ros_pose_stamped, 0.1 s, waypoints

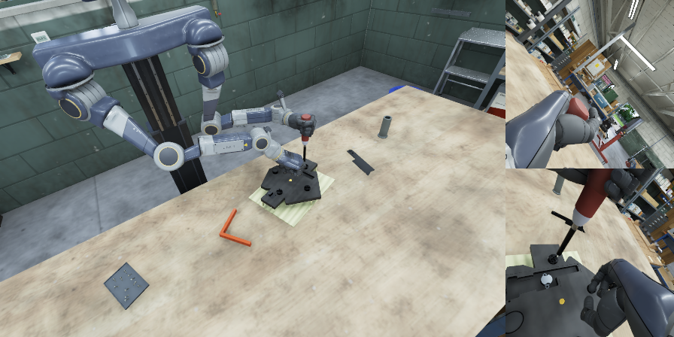R 374 348 120, -3 4 -100, 52 86 2, 1, tips 17 35 106, 18 59 108, 6 43 74, -10 41 66, -22 39 59. L 376 410 304, 80 -59 9, -58 -81 -12, 0, tips 36 -64 103, 19 -34 73, 5 -33 73, -9 -29 69, -20 -28 67. Base. Camera 941 -76 829, -67 30 -68, 50 86 -12
right_pose: {position: {x: 0.3741, y: 0.3477, z: 0.1202}, orientation: {x: -0.268, y: -0.963, z: -0.013, w: 0.019}}
right_gripper: {position: 0.0013}
right_thumb: {thumb_x: 0.0174, thumb_y: 0.0350, thumb_z: 0.1062}
right_index: {index_x: 0.0184, index_y: 0.0592, index_z: 0.1077}
right_middle: {middle_x: 0.0061, middle_y: 0.0434, middle_z: 0.0738}
right_ring: {ring_x: -0.0097, ring_y: 0.0407, ring_z: 0.0656}
right_little: {little_x: -0.0216, little_y: 0.0392, little_z: 0.0594}
left_pose: {position: {x: 0.3756, y: 0.4101, z: 0.3039}, orientation: {x: 0.627, y: -0.248, z: 0.714, w: 0.189}}
left_gripper: {position: 0.0000}
left_thumb: {thumb_x: 0.0361, thumb_y: -0.0635, thumb_z: 0.1031}
left_index: {index_x: 0.0195, index_y: -0.0344, index_z: 0.0730}
left_middle: {middle_x: 0.0054, middle_y: -0.0334, middle_z: 0.0727}
left_ring: {ring_x: -0.0086, ring_y: -0.0291, ring_z: 0.0689}
left_little: {little_x: -0.0197, little_y: -0.0282, little_z: 0.0673}
base: {forward: 0.0000, left: 0.0000, turn_left: 0.000}

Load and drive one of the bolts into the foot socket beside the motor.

right_pose: {position: {x: 0.3747, y: 0.3620, z: 0.1202}, orientation: {x: -0.256, y: -0.967, z: -0.001, w: 0.005}}
right_gripper: {position: 0.0012}
right_thumb: {thumb_x: 0.0174, thumb_y: 0.0351, thumb_z: 0.1062}
right_index: {index_x: 0.0183, index_y: 0.0589, index_z: 0.1076}
right_middle: {middle_x: 0.0061, middle_y: 0.0439, middle_z: 0.0725}
right_ring: {ring_x: -0.0098, ring_y: 0.0409, ring_z: 0.0652}
right_little: {little_x: -0.0213, little_y: 0.0392, little_z: 0.0590}
left_pose: {position: {x: 0.3752, y: 0.4194, z: 0.2898}, orientation: {x: 0.631, y: -0.247, z: 0.713, w: 0.181}}
left_gripper: {position: 0.0005}
left_thumb: {thumb_x: 0.0338, thumb_y: -0.0739, thumb_z: 0.0960}
left_index: {index_x: 0.0215, index_y: -0.0424, index_z: 0.0540}
left_middle: {middle_x: 0.0054, middle_y: -0.0435, middle_z: 0.0529}
left_ring: {ring_x: -0.0106, ring_y: -0.0421, ring_z: 0.0479}
left_little: {little_x: -0.0217, little_y: -0.0392, little_z: 0.0464}
base: {forward: -0.0002, left: 0.0000, turn_left: 0.000}
